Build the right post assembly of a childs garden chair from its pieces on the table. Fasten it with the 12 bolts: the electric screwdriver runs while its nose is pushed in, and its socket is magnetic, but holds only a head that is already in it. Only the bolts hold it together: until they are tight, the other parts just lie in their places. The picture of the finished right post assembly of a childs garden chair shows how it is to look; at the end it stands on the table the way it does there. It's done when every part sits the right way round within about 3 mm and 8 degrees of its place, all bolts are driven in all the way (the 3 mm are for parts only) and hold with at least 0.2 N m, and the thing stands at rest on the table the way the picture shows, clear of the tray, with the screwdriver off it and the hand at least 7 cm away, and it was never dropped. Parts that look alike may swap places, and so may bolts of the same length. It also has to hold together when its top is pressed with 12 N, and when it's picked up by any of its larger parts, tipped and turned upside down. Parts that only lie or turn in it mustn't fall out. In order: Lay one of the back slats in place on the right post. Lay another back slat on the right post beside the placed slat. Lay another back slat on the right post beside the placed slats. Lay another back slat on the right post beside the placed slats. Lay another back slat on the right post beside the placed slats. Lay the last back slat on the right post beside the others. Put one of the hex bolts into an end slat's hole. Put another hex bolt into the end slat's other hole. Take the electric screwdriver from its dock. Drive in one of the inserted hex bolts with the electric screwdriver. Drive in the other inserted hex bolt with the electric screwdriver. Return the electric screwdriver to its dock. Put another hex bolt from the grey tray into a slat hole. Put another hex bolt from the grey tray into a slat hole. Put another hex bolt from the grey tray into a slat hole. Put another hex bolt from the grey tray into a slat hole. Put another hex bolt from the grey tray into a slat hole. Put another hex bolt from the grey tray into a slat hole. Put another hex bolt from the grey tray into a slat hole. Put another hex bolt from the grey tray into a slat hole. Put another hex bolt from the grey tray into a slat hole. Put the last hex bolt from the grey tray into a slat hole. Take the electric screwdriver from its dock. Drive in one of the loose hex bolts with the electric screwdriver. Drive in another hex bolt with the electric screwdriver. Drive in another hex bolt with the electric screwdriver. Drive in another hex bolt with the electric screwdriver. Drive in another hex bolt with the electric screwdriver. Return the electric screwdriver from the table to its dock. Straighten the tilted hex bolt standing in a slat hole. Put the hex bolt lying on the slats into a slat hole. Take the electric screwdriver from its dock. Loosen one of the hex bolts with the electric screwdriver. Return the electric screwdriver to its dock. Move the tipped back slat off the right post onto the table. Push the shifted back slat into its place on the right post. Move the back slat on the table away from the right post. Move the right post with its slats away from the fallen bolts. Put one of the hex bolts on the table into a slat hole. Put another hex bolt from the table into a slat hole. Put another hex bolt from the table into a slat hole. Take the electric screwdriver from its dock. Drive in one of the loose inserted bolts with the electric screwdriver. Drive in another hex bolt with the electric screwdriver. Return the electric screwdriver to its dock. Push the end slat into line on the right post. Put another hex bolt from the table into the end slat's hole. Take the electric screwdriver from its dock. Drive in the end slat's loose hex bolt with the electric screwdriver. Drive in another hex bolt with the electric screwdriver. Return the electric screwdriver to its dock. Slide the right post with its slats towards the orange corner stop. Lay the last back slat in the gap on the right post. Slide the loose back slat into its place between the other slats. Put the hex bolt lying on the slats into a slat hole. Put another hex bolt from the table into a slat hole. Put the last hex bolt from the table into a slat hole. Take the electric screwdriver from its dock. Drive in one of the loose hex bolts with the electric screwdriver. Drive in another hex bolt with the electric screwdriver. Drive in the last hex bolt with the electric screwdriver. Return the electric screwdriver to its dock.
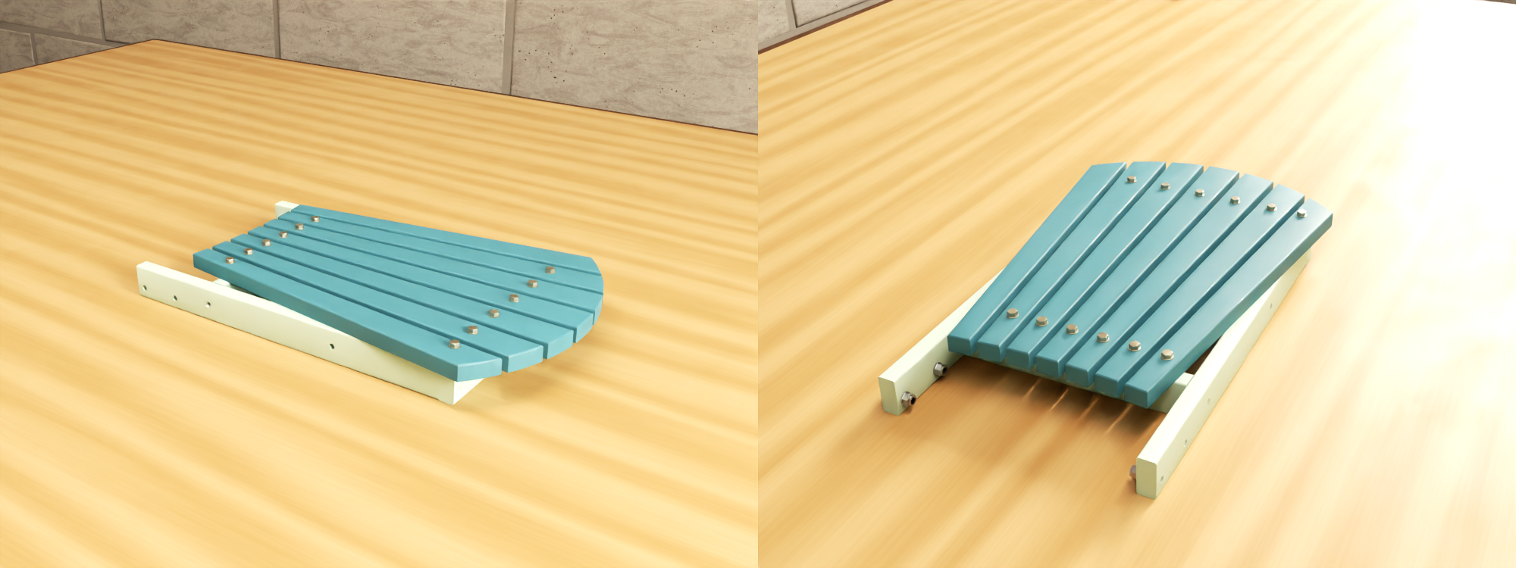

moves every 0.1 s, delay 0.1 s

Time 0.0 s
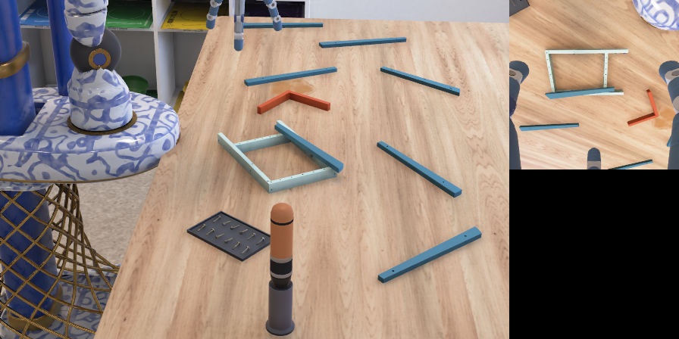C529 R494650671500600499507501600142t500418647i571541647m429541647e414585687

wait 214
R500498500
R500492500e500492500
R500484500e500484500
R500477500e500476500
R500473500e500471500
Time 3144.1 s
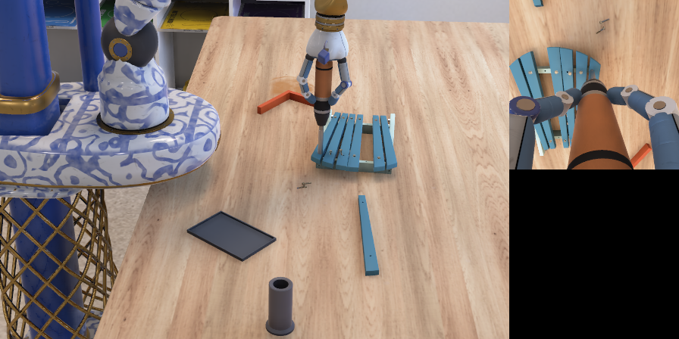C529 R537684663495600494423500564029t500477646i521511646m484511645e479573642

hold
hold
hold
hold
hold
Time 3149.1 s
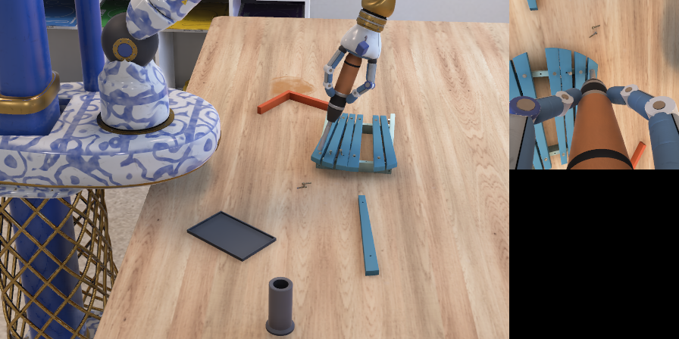C529 R546683667469594484425486565029t500477646i522511647m484512645e499588646

R488487495504499486500
R491492496504499486500
R492495496504500485500m524485484
R493496497504500488500
R496497498502500493500
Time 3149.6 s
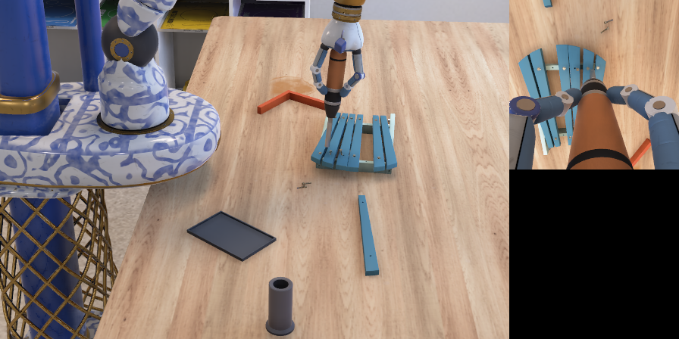C529 R542680665491599492423499564029t500477646i522511647m484512645e485577643

hold
hold
hold
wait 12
Ri470483481
hold
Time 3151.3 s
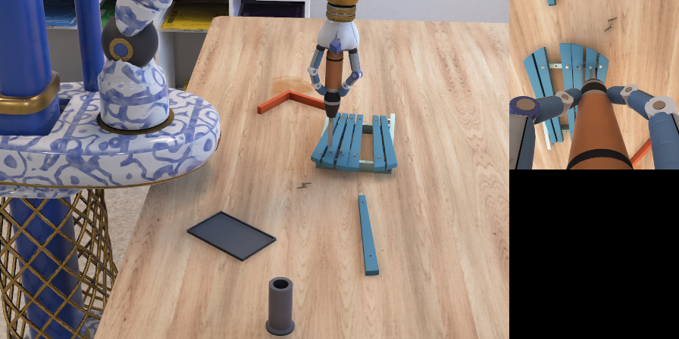C529 R542680664495600493423500563029t500477646i522511647m484512645e481574643

hold
hold
hold
hold
hold
hold
hold
hold
hold
hold
Ri471482481
hold
hold
hold
hold
hold
hold
hold
hold
hold
hold
hold
hold
hold
hold
hold
hold
Ri470482481m523485484
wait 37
R500497501
R500497501500500499500
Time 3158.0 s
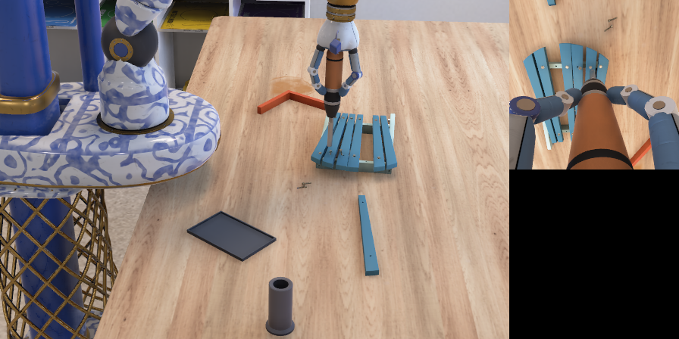C529 R542679664495600493423500564029t500477646i522511647m484511645e481574643

R500497501
hold
hold
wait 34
R500499499
R500502497
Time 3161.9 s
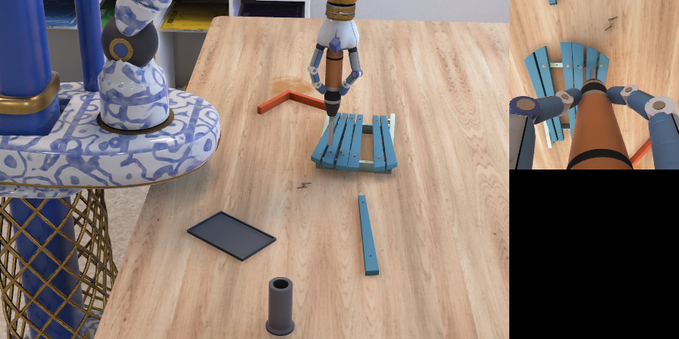C529 R542679665496600493423501563029t500477646i522511647m484511645e481574643

R500504494
R499503494
R499501497
R500501499
R500501500
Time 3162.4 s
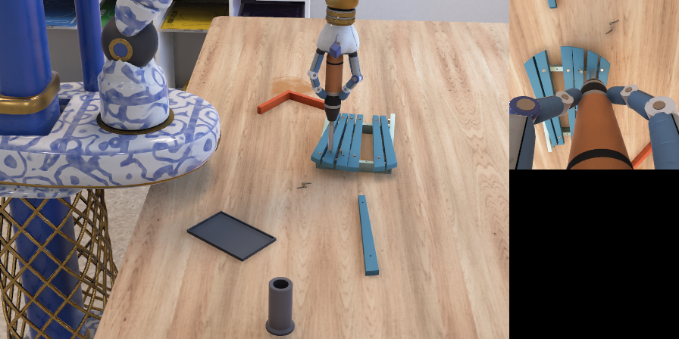C529 R542681663496600493423501563029t500477646i522511647m484511645e482574642

R500500500
R499500500
hold
R500499500
hold
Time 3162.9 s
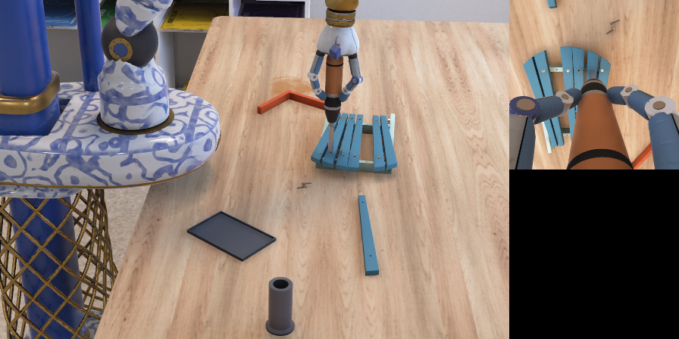C529 R542682663496600493423501563029t500477646i522511647m484511645e482574642

hold
hold
hold
R500500500i471481480
R500503500
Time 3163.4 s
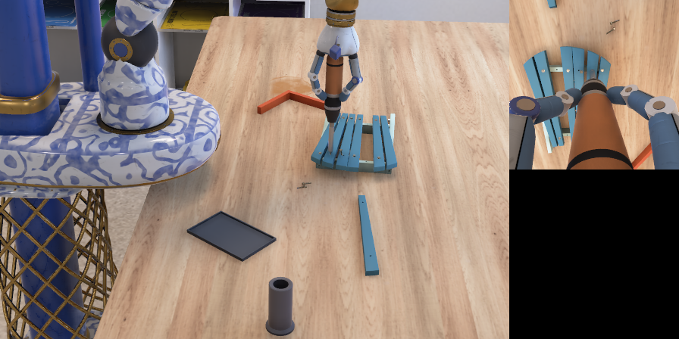C529 R542682663496600493423501563029t500477646i522511647m484511645e482575642

R500504500
R500505500
hold
R499504500
R499504500
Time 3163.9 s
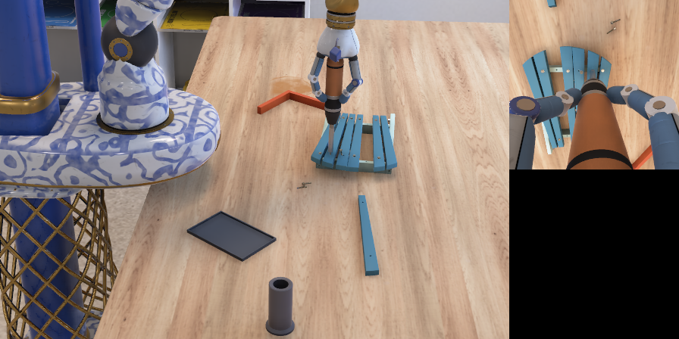C529 R542683663496600493423501564029t500477646i522511647m484512645e483575642

R499505500
R500505499
R500505499
R500506500
Ri470482480
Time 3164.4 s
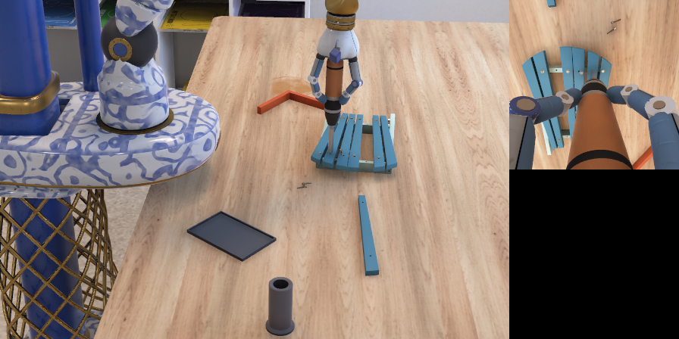C529 R542684663496600493423501564029t500477646i522511647m485512645e483575642

hold
Rm522484485
hold
hold
hold
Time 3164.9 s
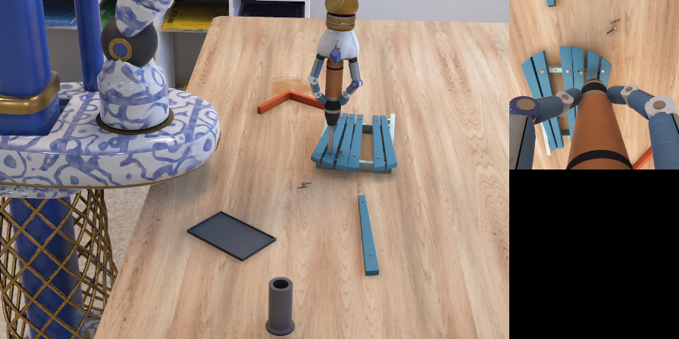C529 R542684663496600493423501564028t500477646i522511647m485512645e483575642

hold
hold
R499507499
R499509499
R500511499i469484481m523484484
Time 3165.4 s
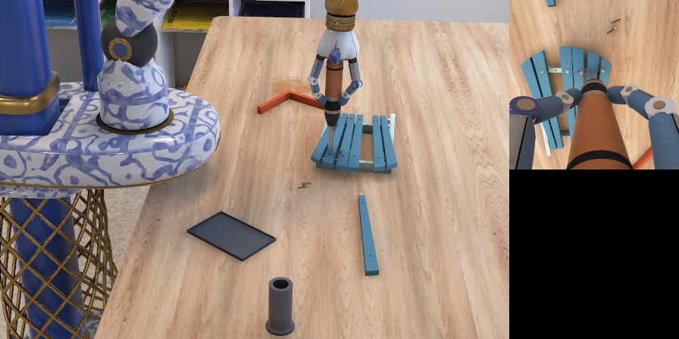C529 R542684663496600493423501564028t500477646i522511646m484512645e483575642

R500512500
R500512500
R500513500
R500513499
hold
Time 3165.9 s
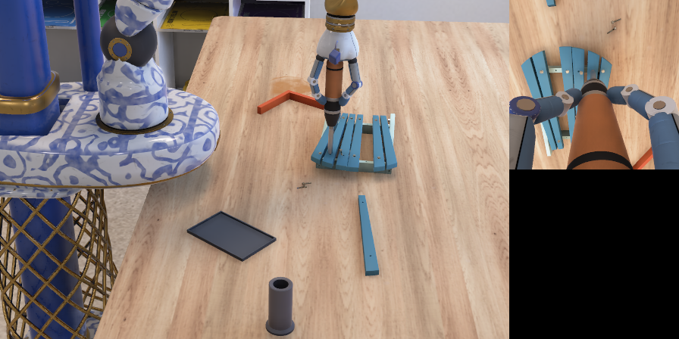C529 R542684663496600493423501564028t500477646i522511646m485512644e484576642

hold
R500513499
hold
hold
R499513500
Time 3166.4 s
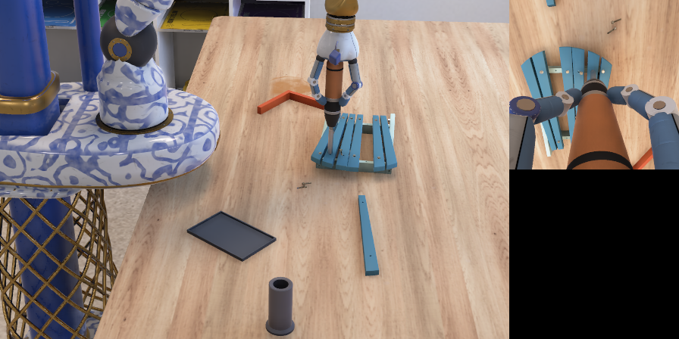C529 R542685663496600493423501564028t500477646i522511646m485512644e484576642

hold
R500513499
R500513499
hold
R500514499
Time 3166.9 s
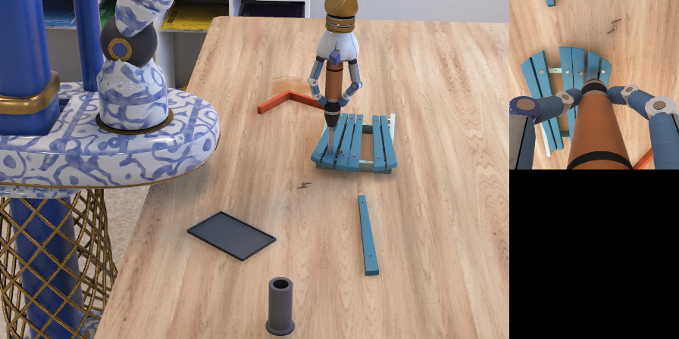C529 R542685663496600493423501564028t500477646i522511646m485512644e484576642

hold
hold
hold
hold
hold
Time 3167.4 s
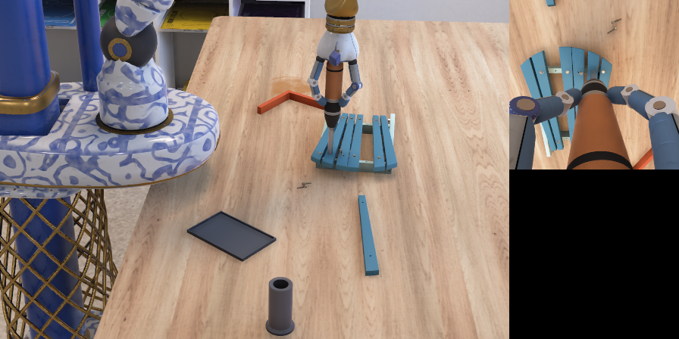C529 R542685663496600493423501564028t500477646i522511646m485512644e484576642

hold
hold
hold
Re506504495
hold
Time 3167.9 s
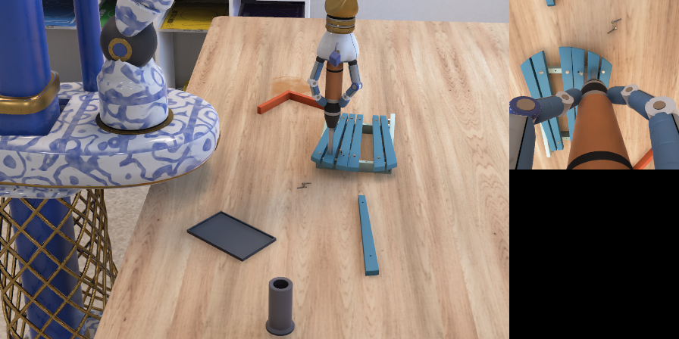C529 R542685663496600493423501563028t500477646i523510646m486513644e484576641

R499511499m521483485
R498507499
R499503499
R500500499
R500497499
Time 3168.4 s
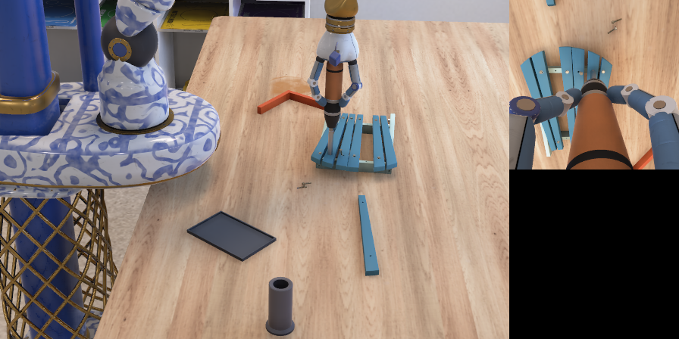C529 R542685663496600493423501563029t500477646i522511647m485512645e484576641

hold
Rm523484484
R500501500
Ri470483481
hold
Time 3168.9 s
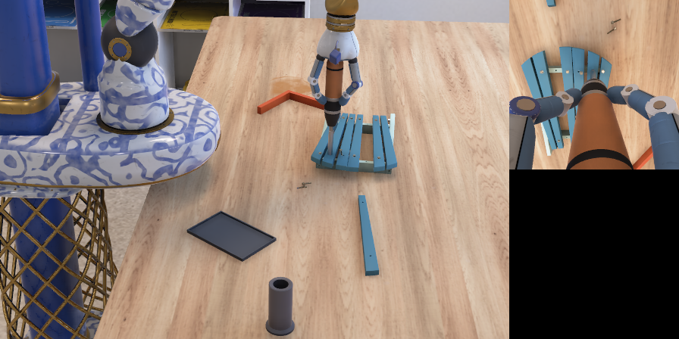C529 R542684663496600493423501563029t500477646i522511647m485512645e483575641

hold
hold
hold
hold
hold
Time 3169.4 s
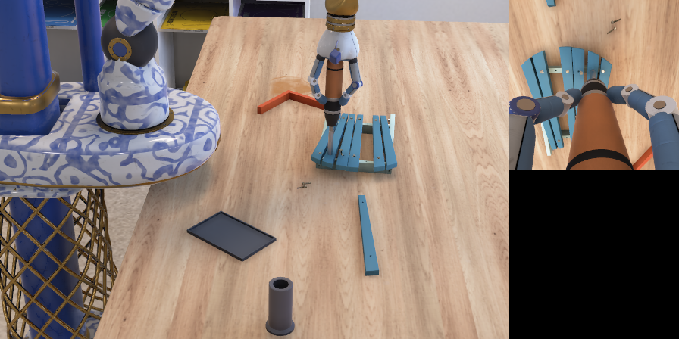C529 R542684663496600493423501563029t500477646i522511647m485512645e483575641

hold
hold
Rm523485484
hold
hold
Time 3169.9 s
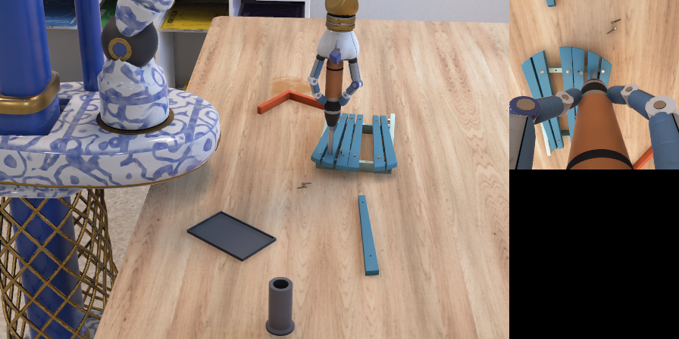C529 R542684663496600493423501563029t500477646i522511647m485512645e483575641

hold
hold
hold
hold
hold
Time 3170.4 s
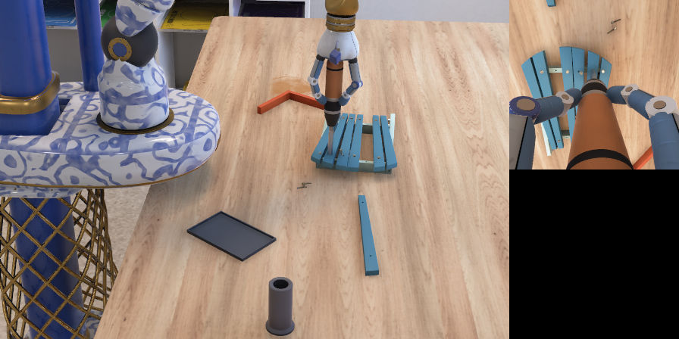C529 R542684663496600493423501563029t500477646i522511647m485512645e483575641

hold
Ri470482481
hold
hold
hold
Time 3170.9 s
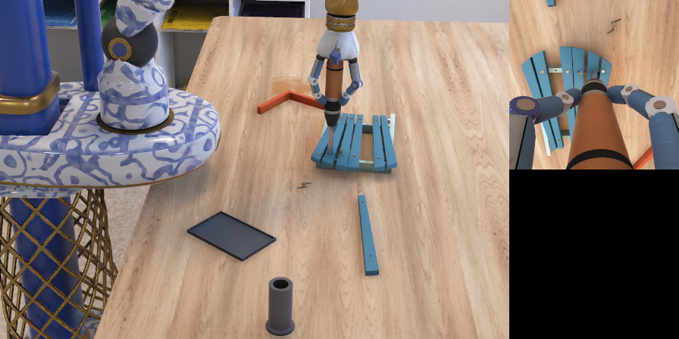C529 R542684663496600493423501563029t500477646i522511647m485512645e483575641

hold
hold
hold
hold
hold
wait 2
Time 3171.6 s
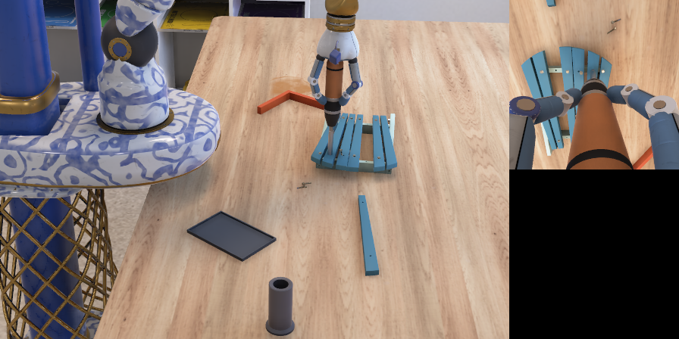C529 R542684663496600493423501563029t500477646i522511647m485512645e483575641

hold
hold
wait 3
Rm524485483
hold
hold
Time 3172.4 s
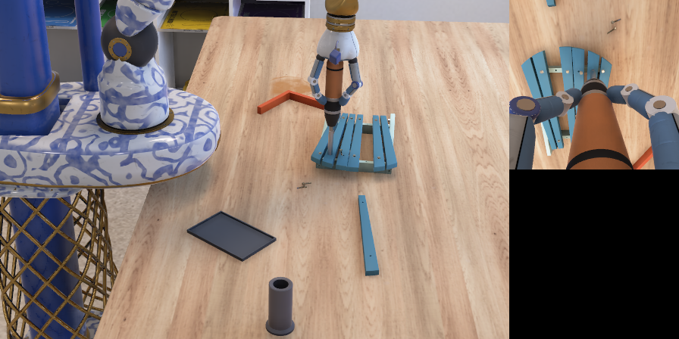C529 R542684663496600493423501563029t500477646i522511647m485512645e483575641

hold
hold
hold
hold
hold
hold
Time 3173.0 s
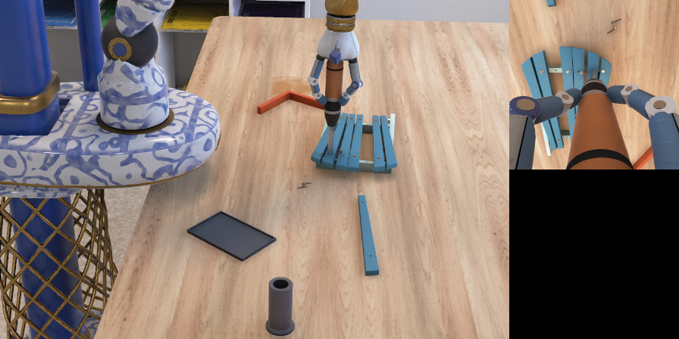C529 R542684663496600493423501563029t500477646i522511647m485512645e483575641

hold
hold
R501500498501500501500
R505500492506500504500
R509501486510500507500
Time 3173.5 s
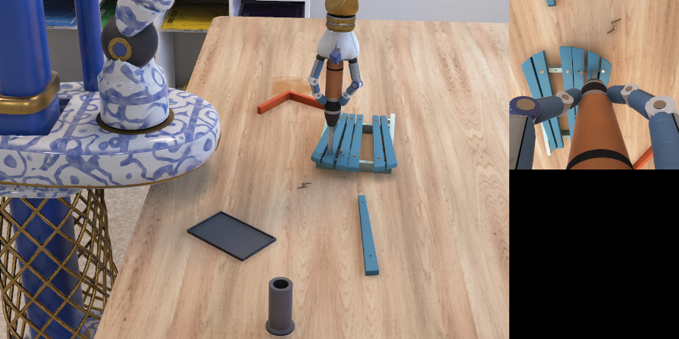C529 R543684662495600495423499563029t500477646i523510647m485512645e484576639

R512502483512500509500
R512503483512499509500
R511504483513500509500
R509504485511500508500
R506501491506500505500
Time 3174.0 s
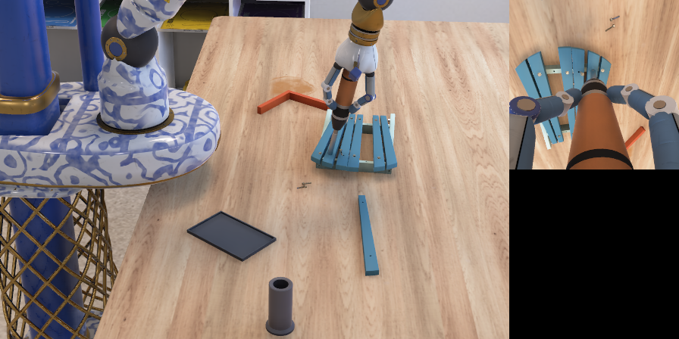C529 R548685655479596516425473561029t500477646i522511647m485512645e494586627

R502498498
R500494500
R498490501498500498500
R493485505495500495500
R488483510492500491500
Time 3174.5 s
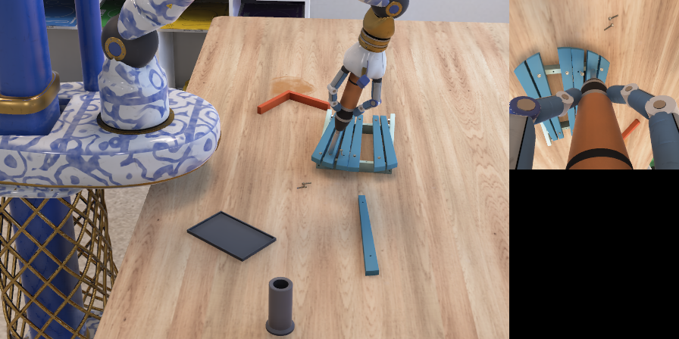C529 R549683654478596517425472560029t500477646i523510647m485512645e492584628

R486482513491501490500
R486483512490501489500
R486484512490501489500
R487486510492503491500
R493490500495509495500
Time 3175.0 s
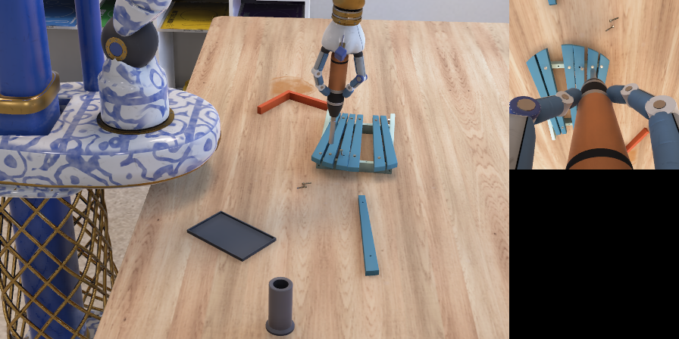C529 R543676659496600504423494563029t500477646i523510647m485512645e478573636

R500494490498515499500
R503496486499518501500
R502496486500519501500
R502496487500519500500
R502495486499519500500
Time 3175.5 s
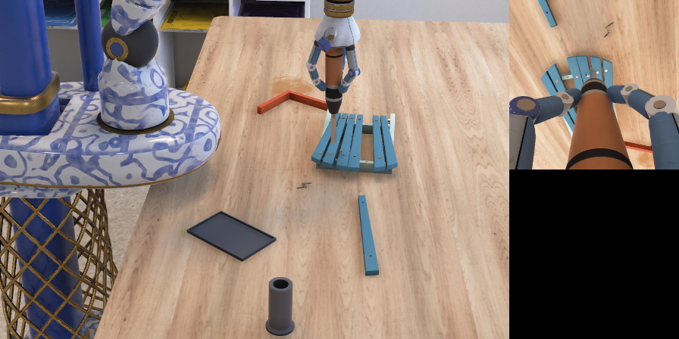C529 R542673655500600499441500581029t500477646i523510647m485512645e474570639

R503496486499518500500
R503496486499518500500
R502496486500518500500
R502496486500519500500
R502496486499519500500
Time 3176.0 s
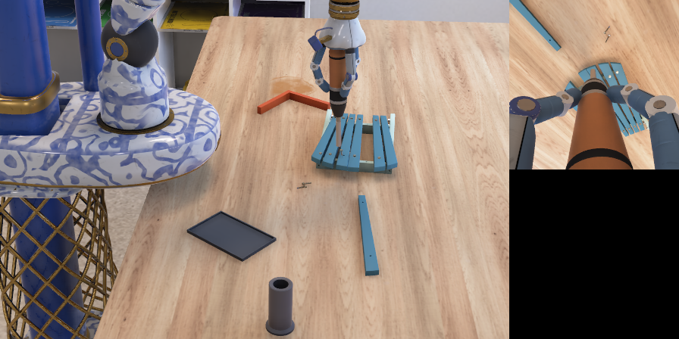C529 R544672647499600499474501597029t500477646i523510647m485512645e473570638

R502496486499518500500
R502496487499518499500
R502496486500519499500
R502496486500519500500
R502496486500518500500
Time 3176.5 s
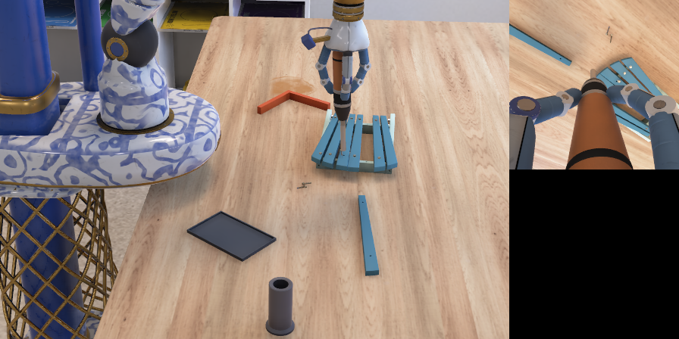C529 R546670640500600498509502600029t500477646i523510647m485512645e473571637

R503496487499518500500
R502496486499518500500i470483481
R502496486499518500500
R502495486500519499500
R502495487500519499500
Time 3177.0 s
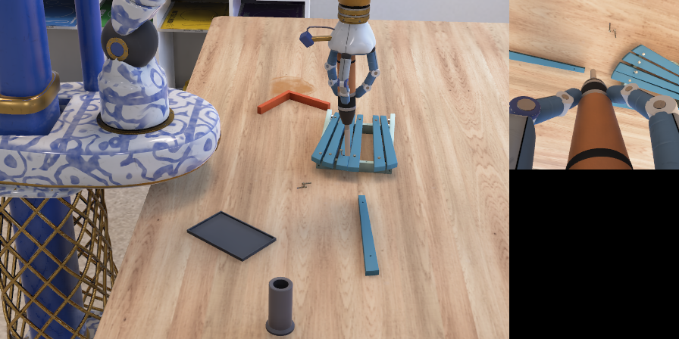C529 R547669634499600498537503593029t500477646i523510647m485512645e474571637

R502496486499519500500
R502497486499518500500
R501497486500518500500
R500497486500518499500
R500497486499519499500
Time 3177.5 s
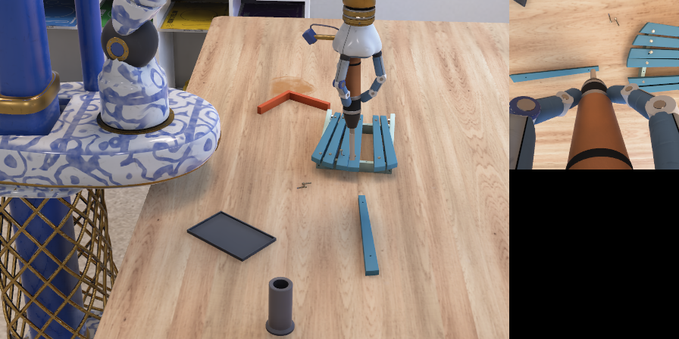C529 R549668627499600498566502575029t500477646i523511647m485512645e475572636

R500496486499519500500
R500497486500518500500
R500498486500518499500
R499498486499519499500
R499497486499519500500m523484483
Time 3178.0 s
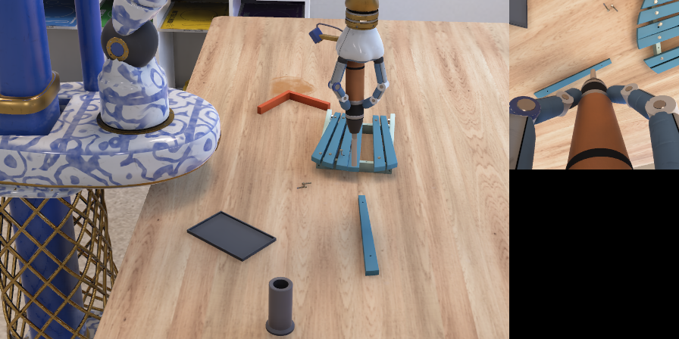C529 R549667618499600497589502546029t500477646i523511647m485512645e476572635

R499498486500518500500
R499498486500518499500
R497499486499519499500
R497498486499519499500
R497499486500518500500
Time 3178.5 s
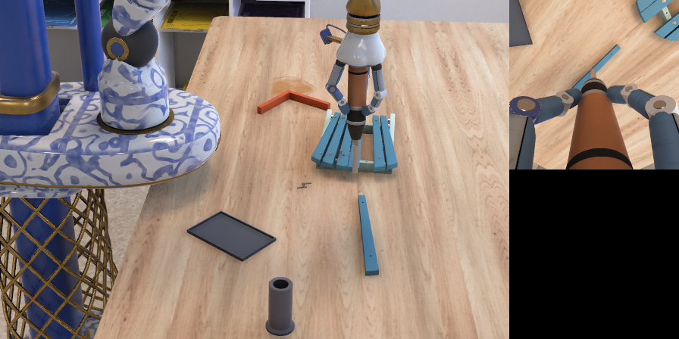C529 R549667611499600497599501513029t500477646i523511647m485512645e477573634

R498499486500518500500
R498499486499518499500
R498498486499519499500
R498498486499519499500
R498498486500518499500
